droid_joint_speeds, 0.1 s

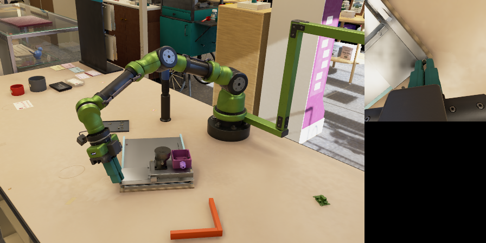R joints 16 63 30 54 -35 92 -140, 540 38 41, -17 32 -93, 90 43 -1, 6. Camera 991 820 658, -60 -67 -44, -75 66 2

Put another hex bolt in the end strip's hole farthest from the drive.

[0.02, 0.00, 0.01, 0.06, 0.02, -0.06, 0.02, 1.00]
